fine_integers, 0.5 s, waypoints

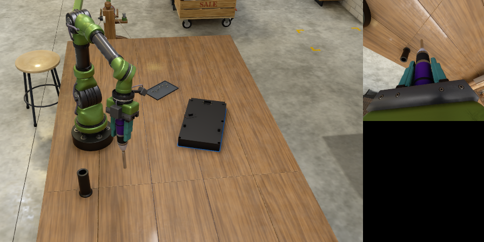R 123 -316 1027, -11 -16 -98, 80 -61 1, 38. Camera 143 -1389 1902, 13 78 -61, 99 -14 3
12268,-31628,102741,27195,13468,-2596,3842

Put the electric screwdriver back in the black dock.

5652,-31741,103096,30471,4918,-3042,29
